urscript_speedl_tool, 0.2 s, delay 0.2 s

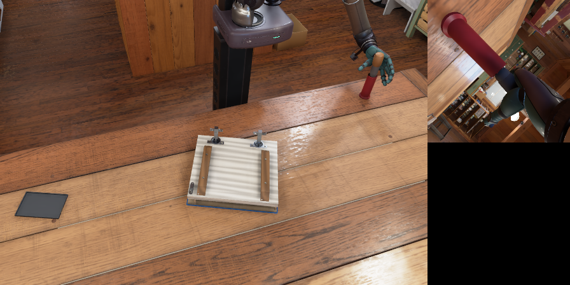R 659 929 1228, -46 6 -89, 86 27 -43, 96, tips 16 -12 123, 21 104 125, 4 106 125, -12 105 122, -28 102 104. Base. Camera 1087, 1 74 68, 100 -1 0

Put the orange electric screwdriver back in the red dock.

speedl(in_tool([-0.005, 0.005, -0.109, 0.00, 0.00, 0.00]), a=5)
rq_move(0)
set_thumb([0.000, 0.000, 0.000])
set_index([0.000, 0.000, 0.000])
set_middle([0.000, 0.000, 0.000])
set_ring([0.000, 0.000, 0.000])
set_little([0.000, 0.000, 0.000])
set_base([0.000, 0.000, 0.00])
